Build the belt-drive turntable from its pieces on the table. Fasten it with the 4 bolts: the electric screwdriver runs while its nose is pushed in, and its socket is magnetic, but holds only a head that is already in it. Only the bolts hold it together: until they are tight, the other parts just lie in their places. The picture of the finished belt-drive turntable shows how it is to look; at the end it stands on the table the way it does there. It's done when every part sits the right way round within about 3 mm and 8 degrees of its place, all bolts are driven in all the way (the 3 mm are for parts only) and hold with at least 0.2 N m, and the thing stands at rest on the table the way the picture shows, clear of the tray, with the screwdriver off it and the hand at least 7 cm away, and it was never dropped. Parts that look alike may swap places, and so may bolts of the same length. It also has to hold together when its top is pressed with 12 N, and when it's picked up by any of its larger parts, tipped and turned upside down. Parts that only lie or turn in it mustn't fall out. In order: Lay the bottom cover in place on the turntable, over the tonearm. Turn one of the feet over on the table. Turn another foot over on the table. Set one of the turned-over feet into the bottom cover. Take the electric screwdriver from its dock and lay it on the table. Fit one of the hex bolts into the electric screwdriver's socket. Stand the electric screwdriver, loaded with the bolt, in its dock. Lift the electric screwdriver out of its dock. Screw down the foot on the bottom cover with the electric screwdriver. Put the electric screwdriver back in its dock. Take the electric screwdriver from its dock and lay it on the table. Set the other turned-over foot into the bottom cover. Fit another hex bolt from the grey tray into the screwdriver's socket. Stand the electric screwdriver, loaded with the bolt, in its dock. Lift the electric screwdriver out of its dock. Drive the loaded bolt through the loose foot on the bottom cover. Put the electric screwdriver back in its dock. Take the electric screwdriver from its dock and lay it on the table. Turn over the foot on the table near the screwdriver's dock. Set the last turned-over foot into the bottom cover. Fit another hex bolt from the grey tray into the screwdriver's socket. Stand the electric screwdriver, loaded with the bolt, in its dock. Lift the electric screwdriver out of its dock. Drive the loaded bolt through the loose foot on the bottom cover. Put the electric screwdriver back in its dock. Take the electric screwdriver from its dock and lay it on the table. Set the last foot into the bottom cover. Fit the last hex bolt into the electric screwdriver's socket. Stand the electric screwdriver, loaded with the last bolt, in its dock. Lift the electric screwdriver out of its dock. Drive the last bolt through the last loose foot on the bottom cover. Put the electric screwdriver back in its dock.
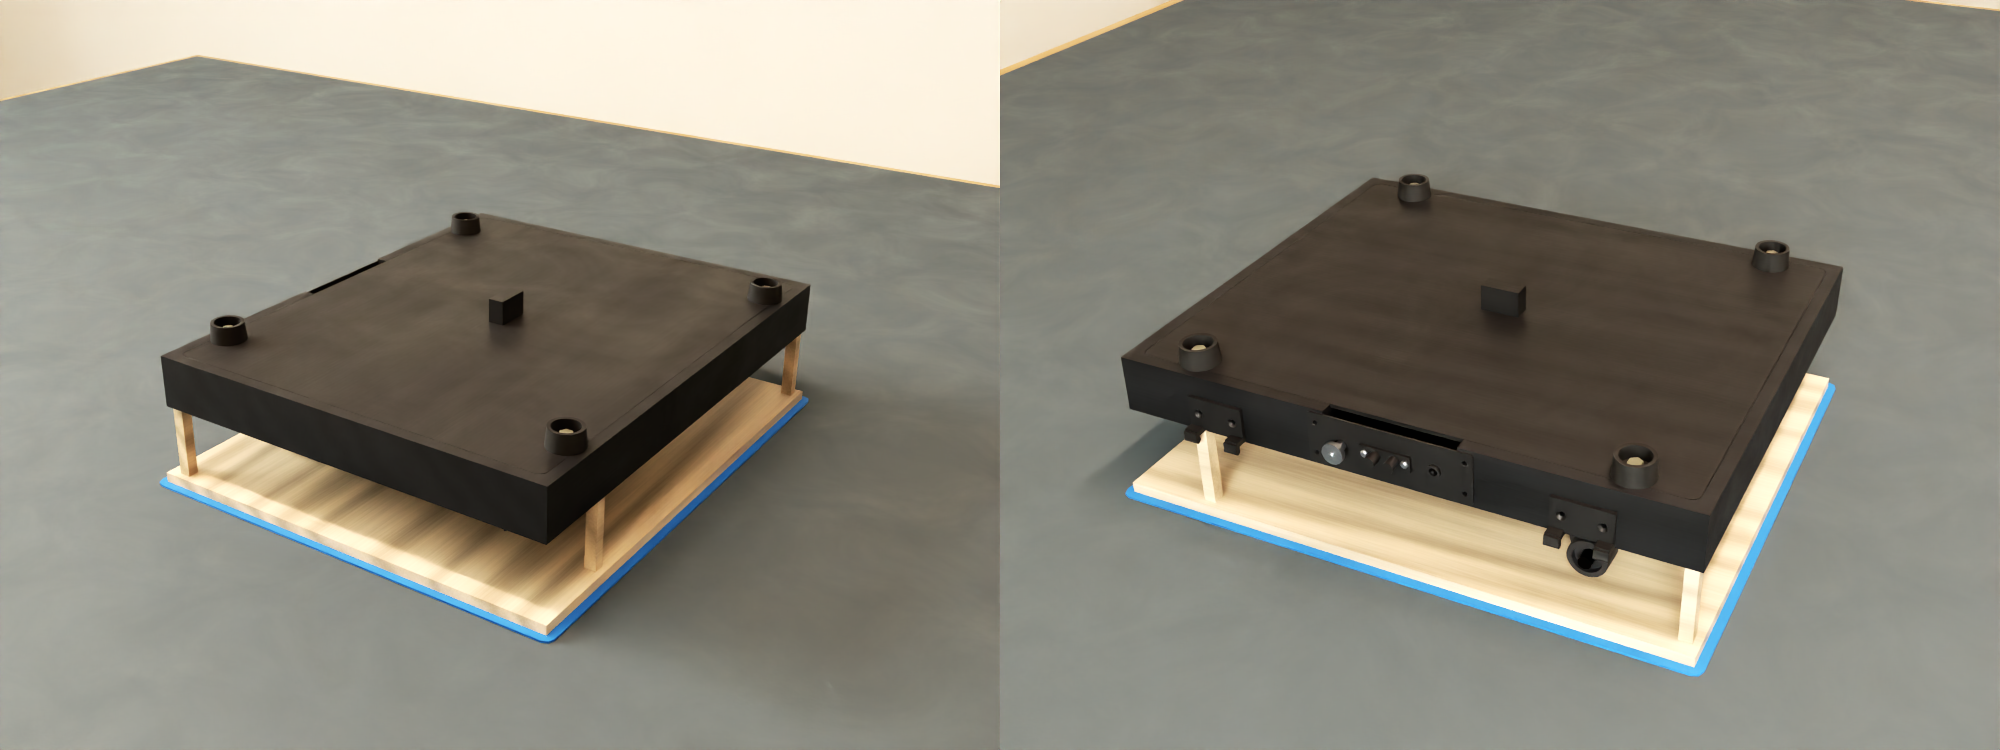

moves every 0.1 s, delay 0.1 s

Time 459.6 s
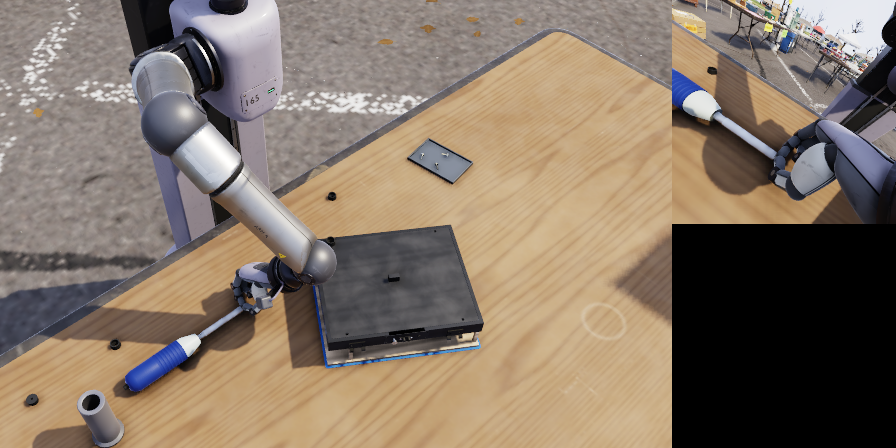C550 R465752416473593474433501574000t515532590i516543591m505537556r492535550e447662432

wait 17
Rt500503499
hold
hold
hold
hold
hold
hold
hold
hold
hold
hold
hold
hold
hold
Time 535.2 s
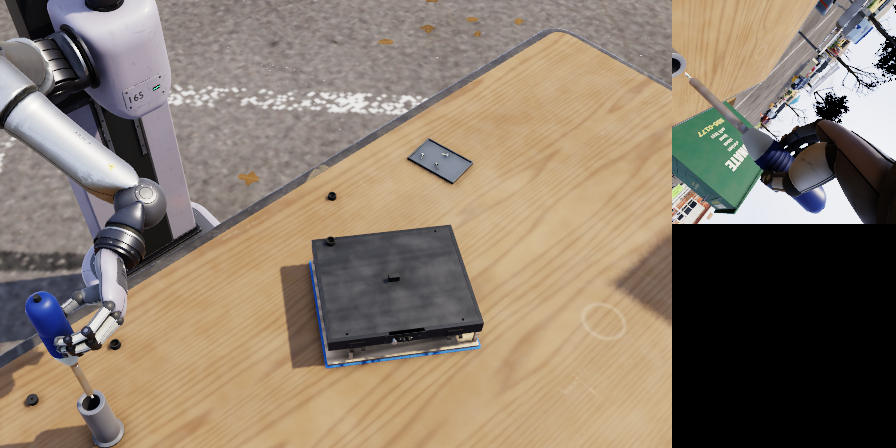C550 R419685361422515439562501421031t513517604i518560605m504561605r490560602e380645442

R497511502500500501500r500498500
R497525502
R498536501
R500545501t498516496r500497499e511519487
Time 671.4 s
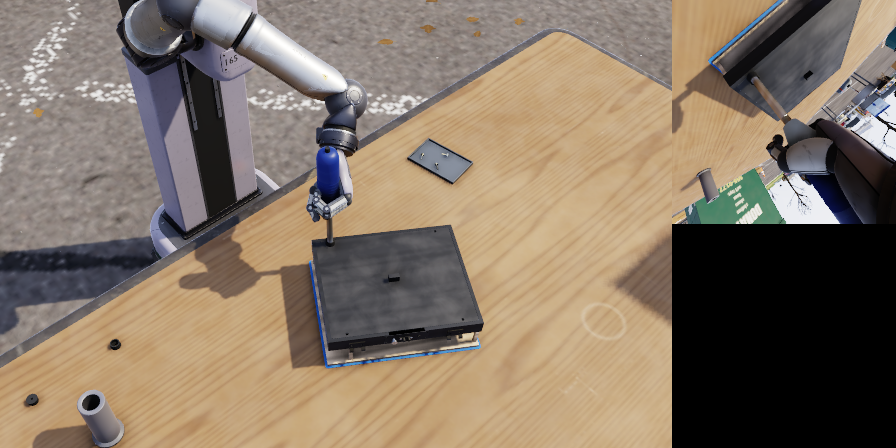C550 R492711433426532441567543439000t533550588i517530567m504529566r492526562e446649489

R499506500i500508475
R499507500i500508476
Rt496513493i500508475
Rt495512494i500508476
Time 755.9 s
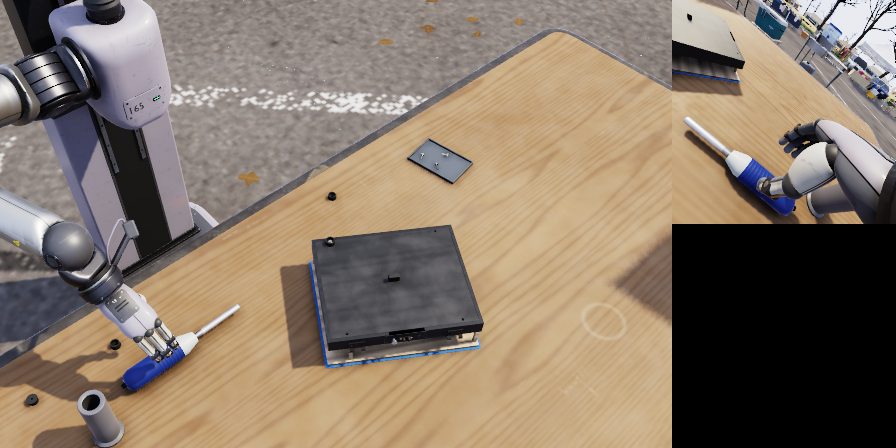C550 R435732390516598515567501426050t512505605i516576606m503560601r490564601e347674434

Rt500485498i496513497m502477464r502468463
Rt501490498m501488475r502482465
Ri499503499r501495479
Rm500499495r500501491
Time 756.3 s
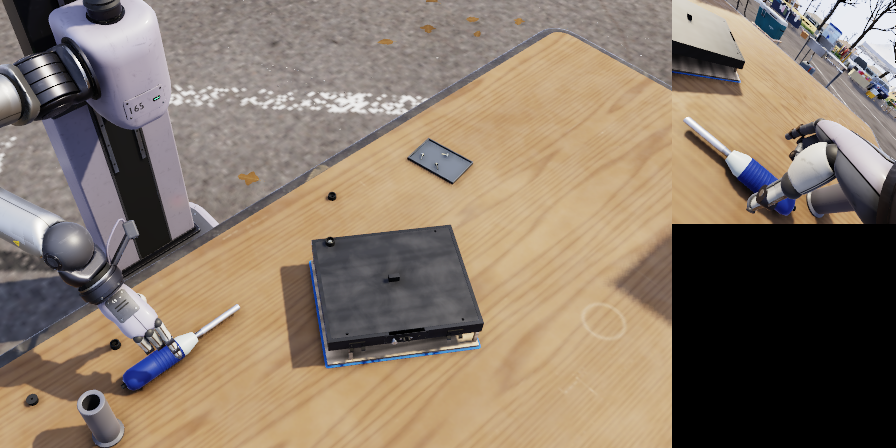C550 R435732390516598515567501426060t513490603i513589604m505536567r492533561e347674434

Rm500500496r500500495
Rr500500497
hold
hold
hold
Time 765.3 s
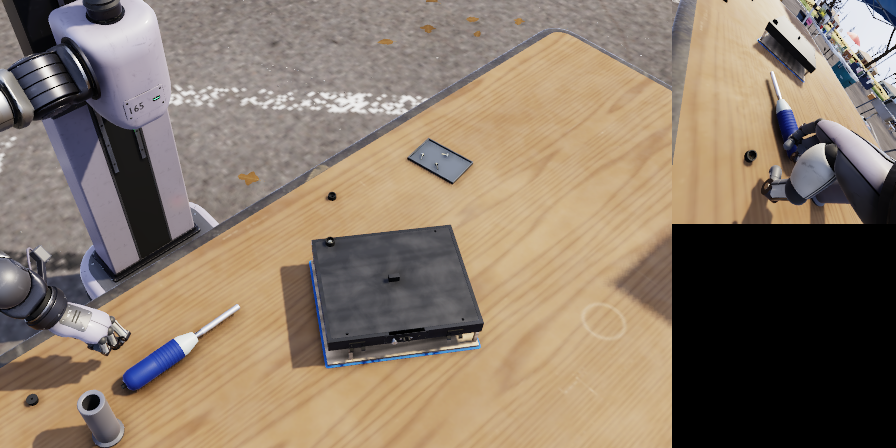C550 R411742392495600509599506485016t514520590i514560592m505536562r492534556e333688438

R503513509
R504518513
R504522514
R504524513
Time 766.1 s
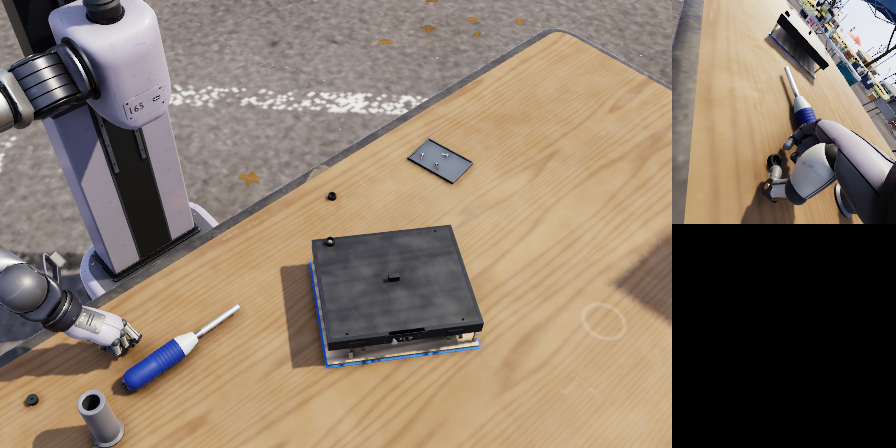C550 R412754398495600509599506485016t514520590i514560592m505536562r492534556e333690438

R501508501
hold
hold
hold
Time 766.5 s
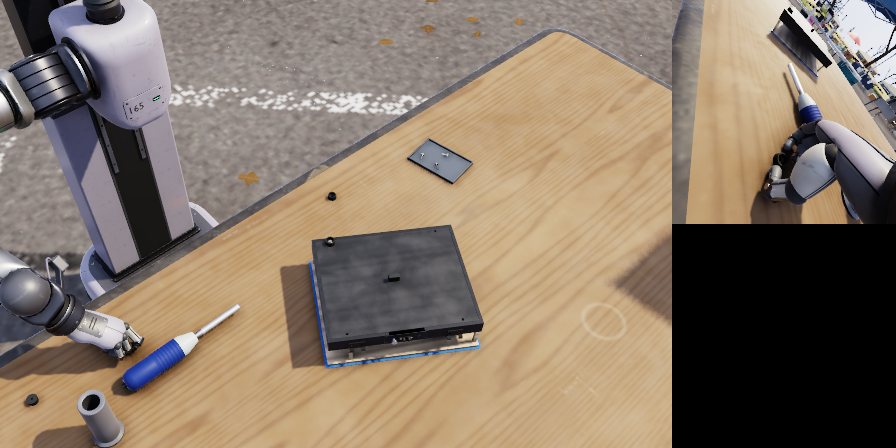C550 R413755398496600509599506485016t514520590i514559591m505536562r492534556e334690438

hold
hold
hold
Ri499501501
hold
hold
hold
Ri499502501
hold
hold
R500501500
hold
hold
hold
hold
hold
hold
hold
Ri499502502
hold
hold
hold
Ri499503501
hold
hold
hold
hold
hold
hold
hold
hold
hold
hold
hold
Ri499503502
hold
hold
hold
hold
hold
hold
hold
hold
hold
hold
hold
hold
hold
hold
hold
hold
Ri499503501
hold
hold
hold
hold
hold
hold
hold
hold
Ri499503502
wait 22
R499501500t500501500i500501501
Rt500505500i500496500
Ri500495500
hold
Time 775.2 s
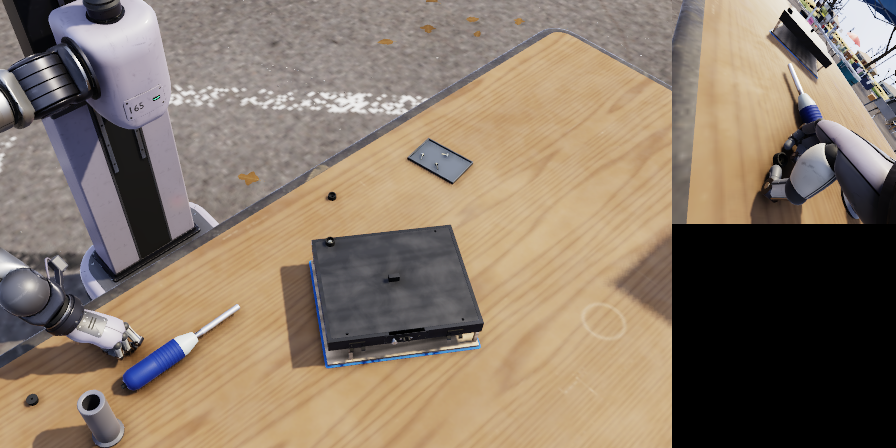C550 R412755398496600509599506485013t514522590i514558591m505536562r492534556e333690438

Ri500495500
Ri500495500
Rt500501500
Rt500502500i500496500
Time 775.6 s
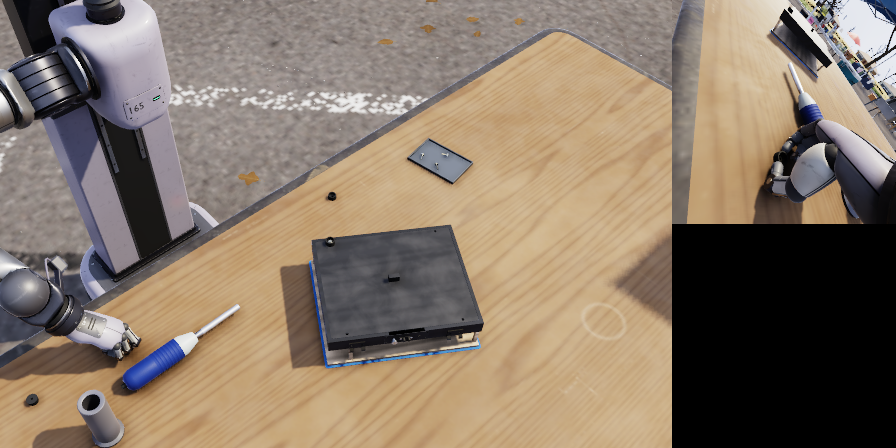C550 R412755398495600509599506485007t514525590i515553591m505536562r492534556e333690438

Rt500503500i500500501
Rt500500499i500499500
Rt500502499i500497499m500500498r500500498
Rm500500497
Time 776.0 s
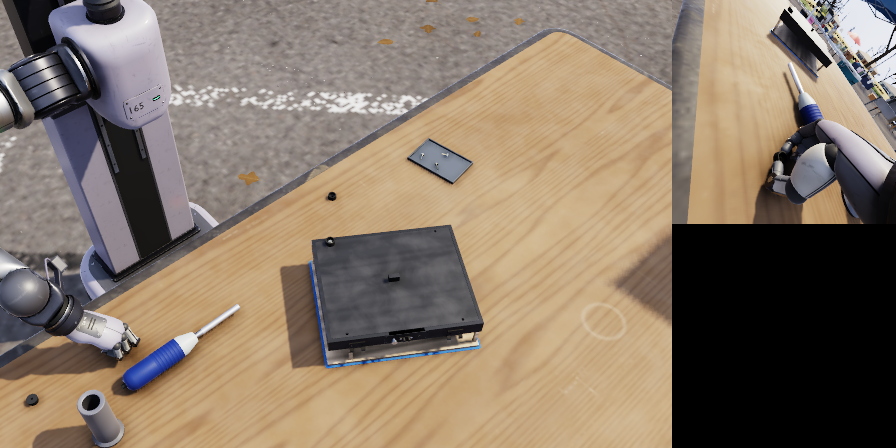C550 R412755398495600509599506485006t514525590i515552591m505536562r492534555e333690438

Rt501503499r500500497
Ri501496499m500500497
Rr500500498
Rm500500497r500500498
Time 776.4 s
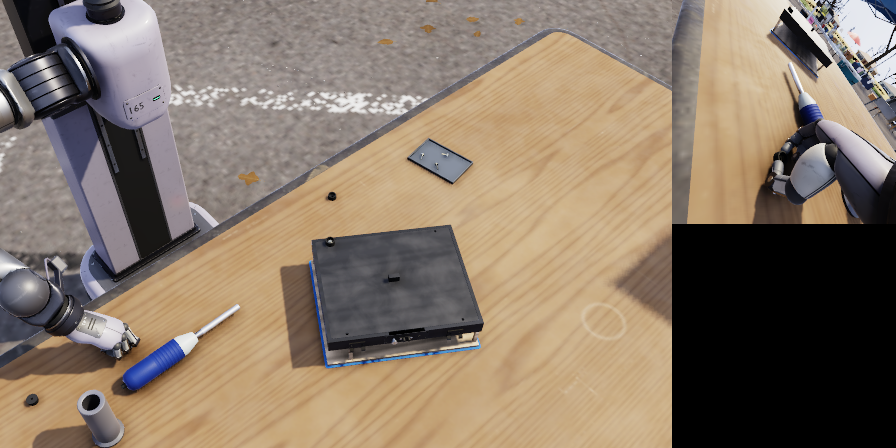C550 R412755398495600509599506485005t515526590i515551591m505536558r492534552e333690438

Rt500503499r500500498
Rm500500498r500500498
Rm500501498r500501498
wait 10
R500498501t500502500i500497499
R499492501i500498499m500500501
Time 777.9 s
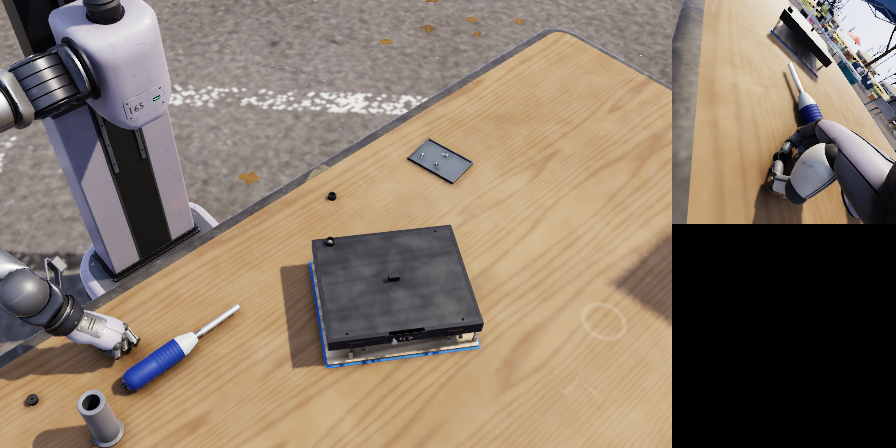C550 R412755398495600509599506485006t515526590i515551592m505537555r492535549e333690438

R499483501t500501500m500500502r500500501
R500471500r500500502
R501460500m500499502
R501450501i500499499m500499502
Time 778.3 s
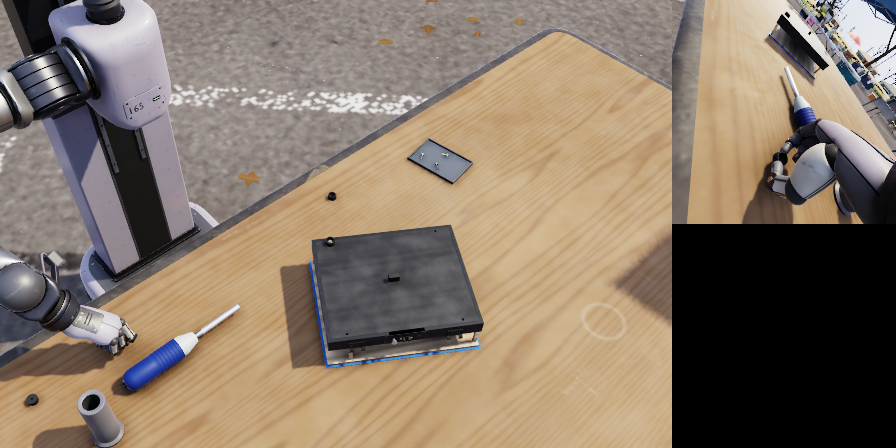C550 R412749397495600509599506485006t515525591i515551591m505537557r492535551e332690439

R501444501r500499501
R501445501r500499501
R501451501m500500501
R501462501r500500501
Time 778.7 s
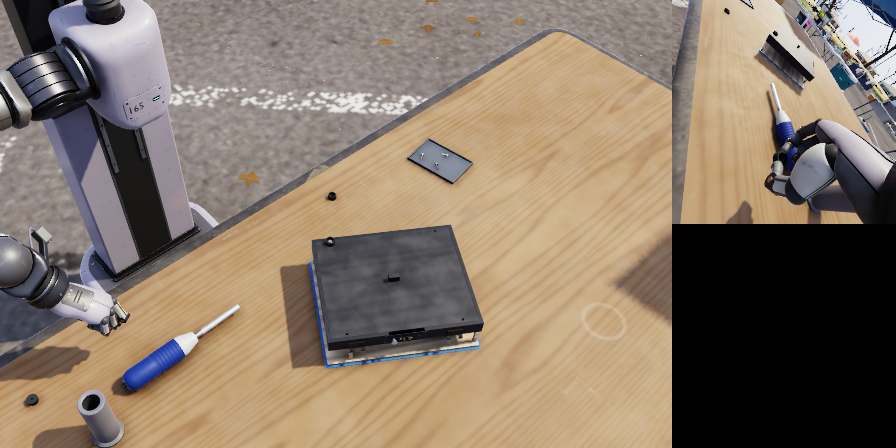C550 R412733397495600508599506485006t515525591i515551591m505536558r492534552e331688440

R501473501
R501484501m500500501
hold
Ri500499500
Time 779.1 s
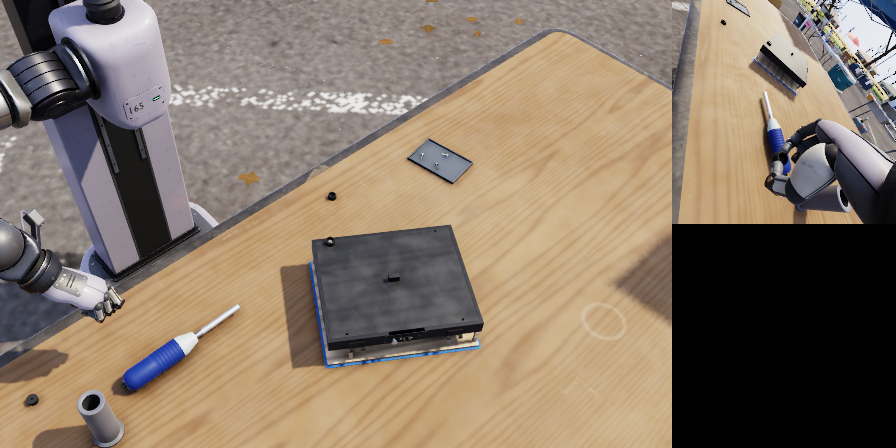C550 R412726398495600508599506485006t515525591i515551591m505536559r492534552e331686440

hold
R500499501r500500501
hold
hold
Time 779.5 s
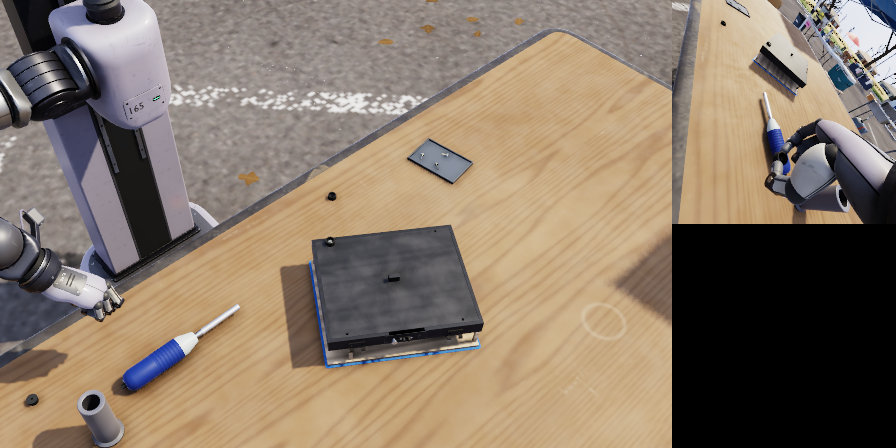C550 R412726398495600509599506485006t515525591i515552592m505536559r492534553e331686440

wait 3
B503505500
B509514500
B516525500
B523535500
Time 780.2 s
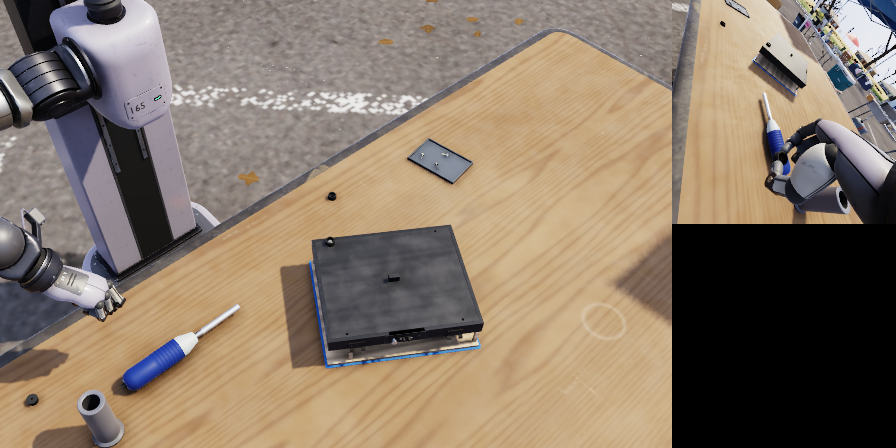C550 R415726398496600509599506485006t515525591i515552592m505536559r492534553e337686441

B528543501
B533550501
B535555500
B537557500
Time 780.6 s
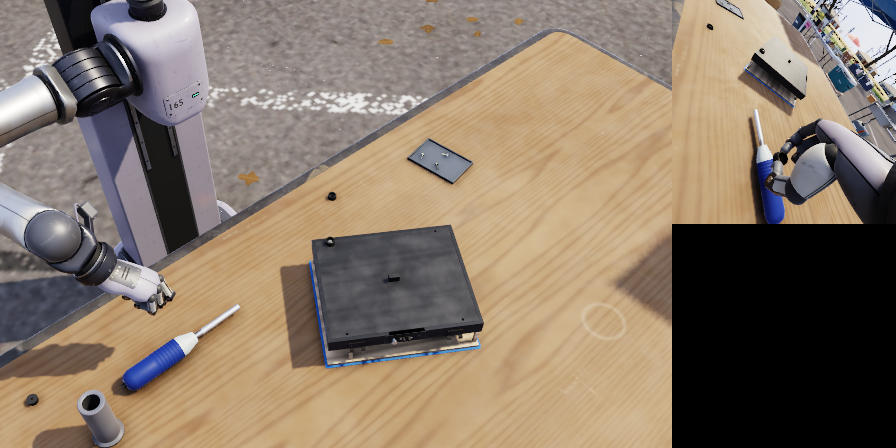C550 R438726401495600508599506485006t515525591i515552592m505536559r492534553e360686444

B537557501
B536555501
Rt499500499 B533550500
Ri500498499 B528543500
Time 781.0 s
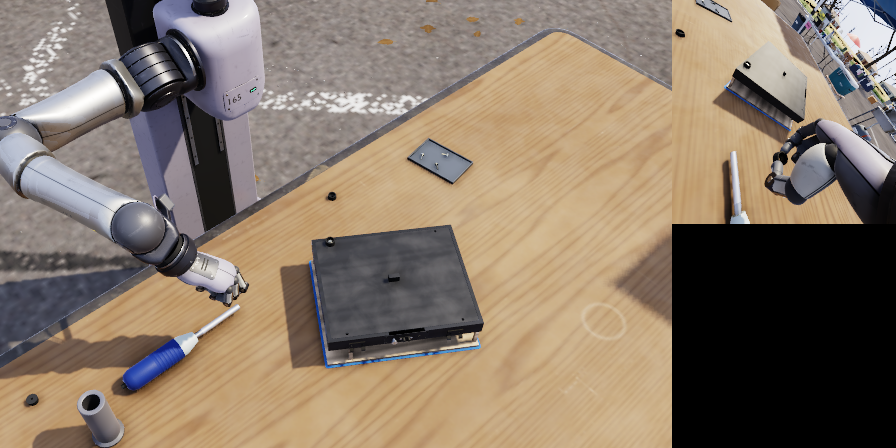C550 R465726405495600509599506485006t515525590i515552592m505536559r492534553e387686448

B522535500
Rt500501500 B516526500
B510515500
hold
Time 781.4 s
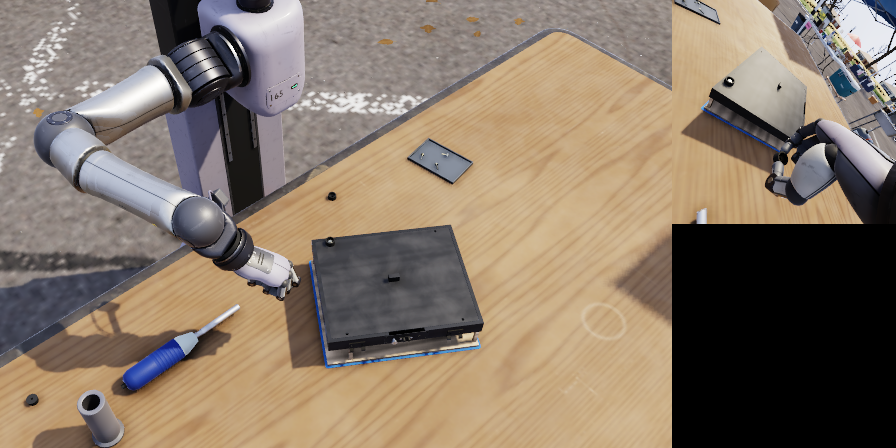C550 R481726408495600509599506485006t514525590i515551591m505536559r492534553e400686450

hold
hold
hold
hold
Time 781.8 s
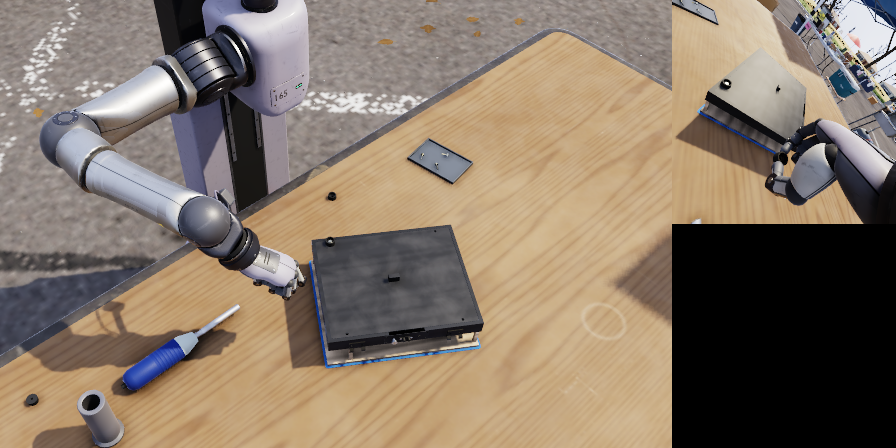C550 R481726408495600509599506485006t514525590i515551591m505536559r492534553e400686450

hold
hold
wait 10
R501499501
R507499500500501500500
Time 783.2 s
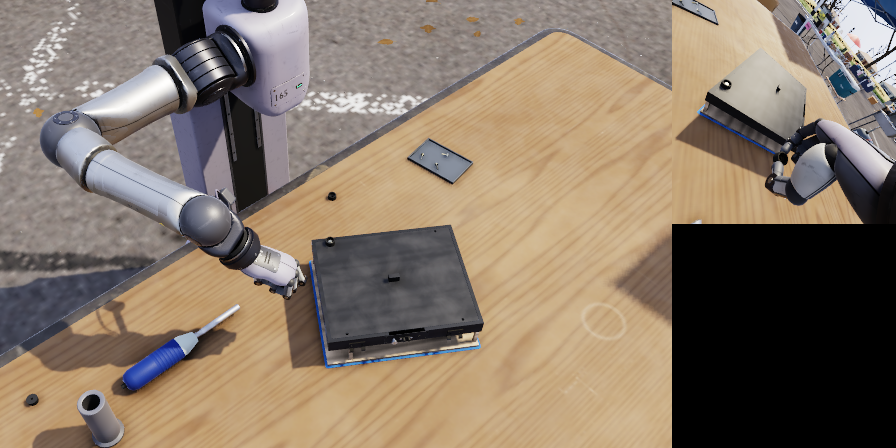C550 R481726408495600509599506485006t514525590i515551591m505536559r492534553e400686450

R514500498500502500500
R525499497500503500500t501501500
R536499496500505500500
R548498494500506500500
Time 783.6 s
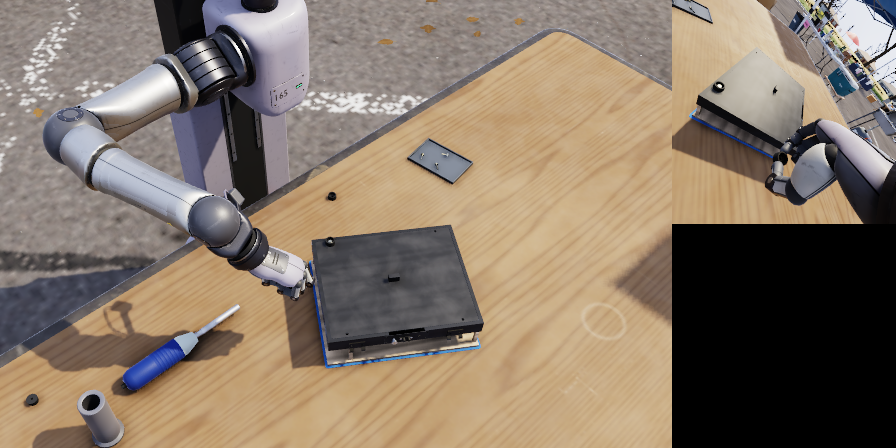C550 R487726407495599509598506483006t515525590i515551591m505536559r492534553e405682448

R558497493500508500500
R565497492499509500500
R568498492499509500500
R570499492499509499500
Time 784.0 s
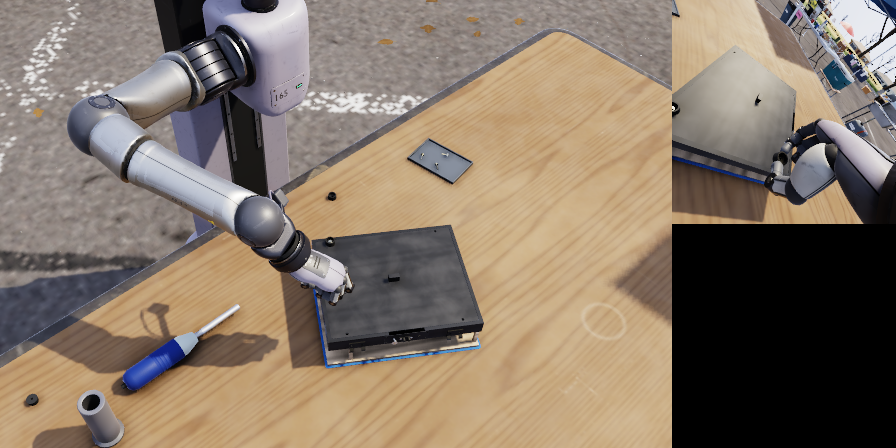C550 R505726405495599509596507474006t515525591i515551591m505536559r492534553e420672443

R570500491500510499500
R571500490500510499500
R571499489500510499500e569500496
R570499489499509499500
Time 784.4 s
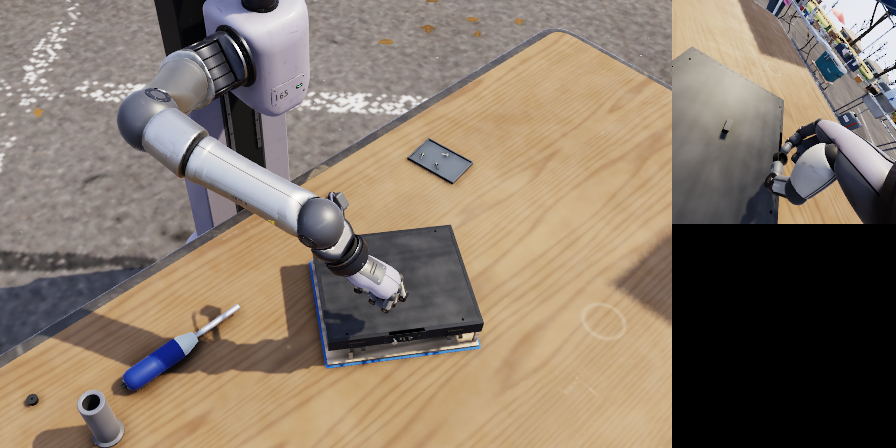C550 R526726401496599510593507465006t515525591i515551591m505536559r492534553e441668441

R568500489499509499500i500499500
R563503491499509499500
R556507493499508499500
R545513496499507499500i500498499
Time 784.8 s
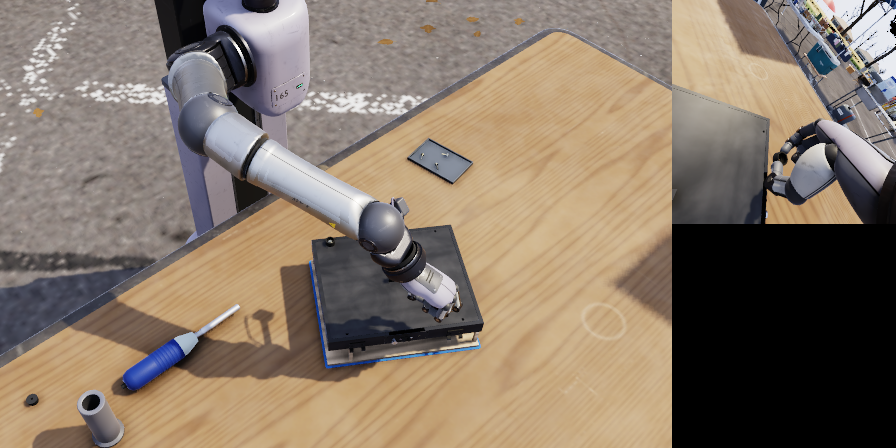C550 R545727398498599510590506456006t515525591i515551592m505536559r492534553e462672442

R533519497
R521521499499504500500
R511520500500502500500
R505514501
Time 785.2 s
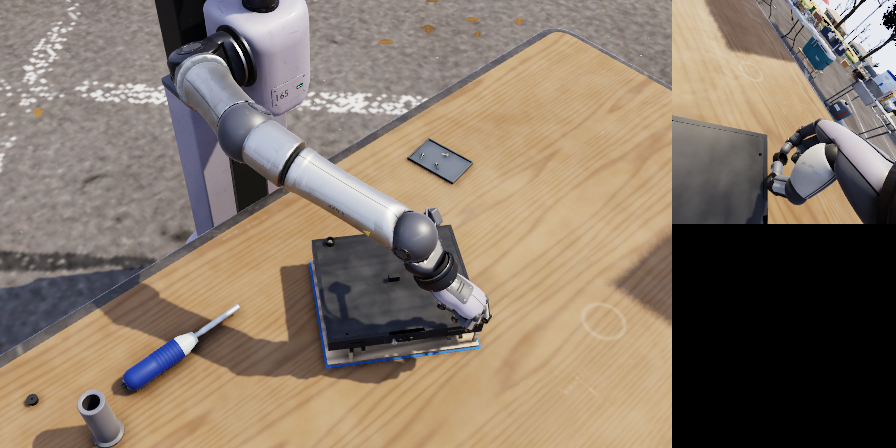C550 R554733397498600510588506452006t515525591i515551591m505536559r492534553e471677444

hold
hold
R500500501
R500499501499500500500
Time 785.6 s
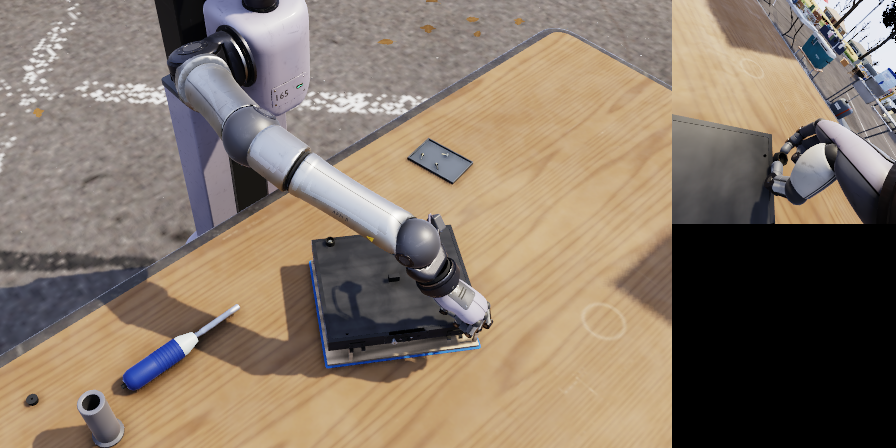C550 R554735397498599510588506452006t515525591i515551591m505536559r492534553e472679444

hold
hold
hold
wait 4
Rt499502500
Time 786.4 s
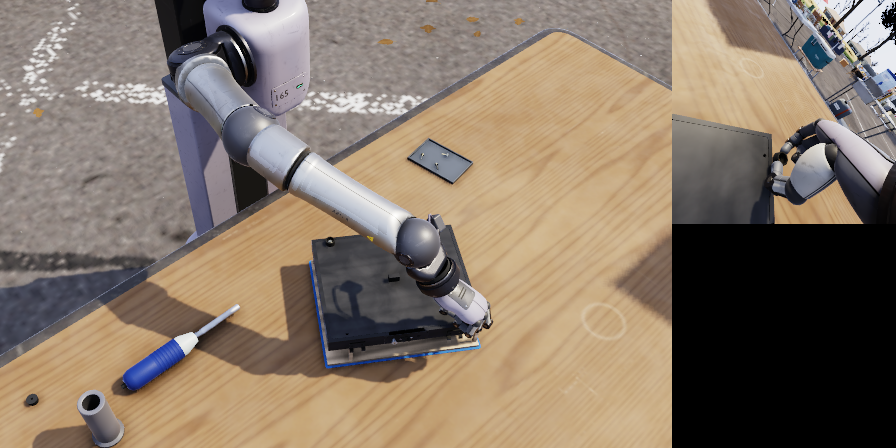C550 R554735397498600509588506452006t515525591i515551591m505536559r492534553e472678444

hold
hold
Rt500501499
hold
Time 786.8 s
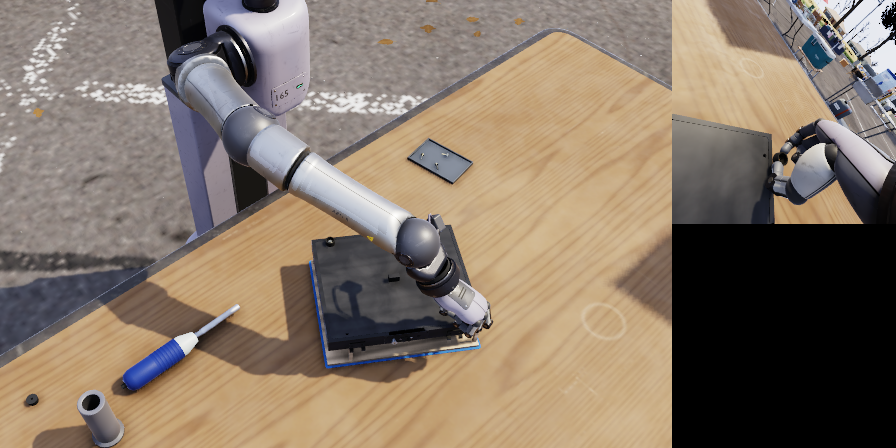C550 R554735397498600509588506452006t514525591i515551591m505536559r492534553e472678444

hold
hold
hold
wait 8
Rt501501500
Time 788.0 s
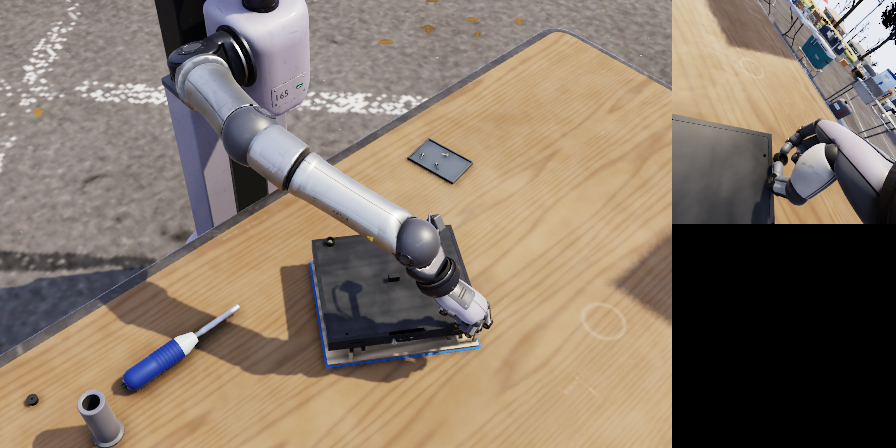C550 R554735397498600509588506452006t514525590i515551591m505536559r492534553e472678444

hold
hold
Ri500499500
hold
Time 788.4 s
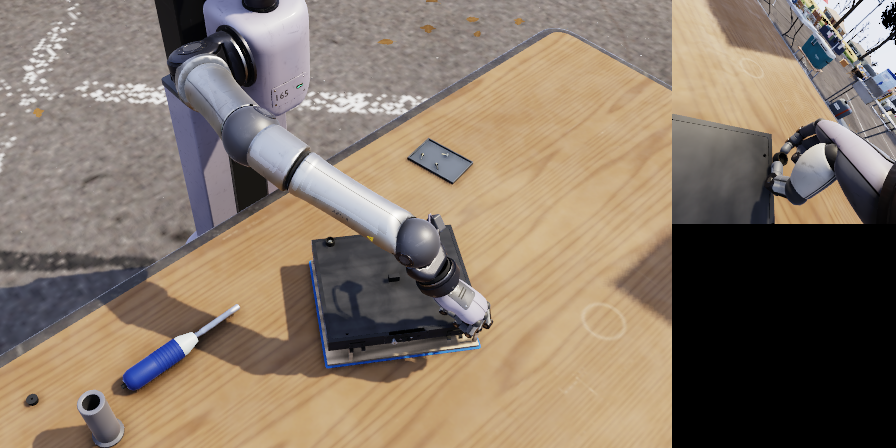C550 R554735397498600509588506452006t515525591i515551592m505536559r492534553e472678444

hold
Ri500498499
hold
hold
